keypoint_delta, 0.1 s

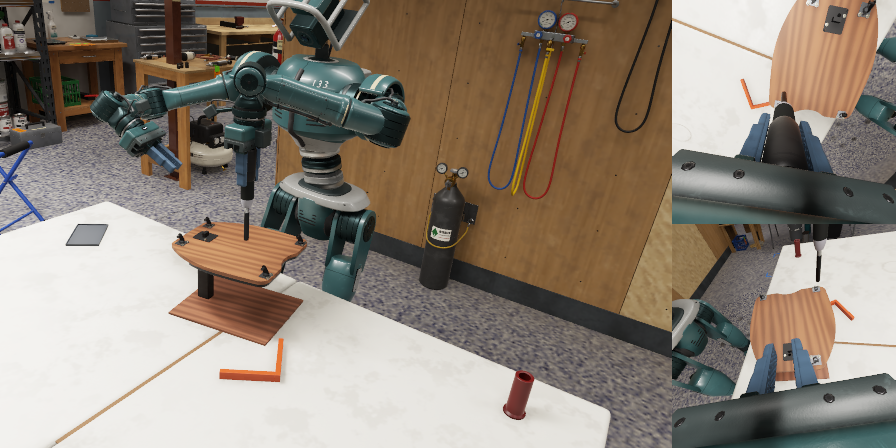R -358 445 1248, 80 57 -20, -24 0 -97, 20. L -152 399 1085, 0 100 1, 41 -1 91, 35. Base. Camera 808, 4 41 91, 100 -10 0

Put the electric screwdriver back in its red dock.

R500500501500500499500500499 L500499500494500488506500514 B508531500
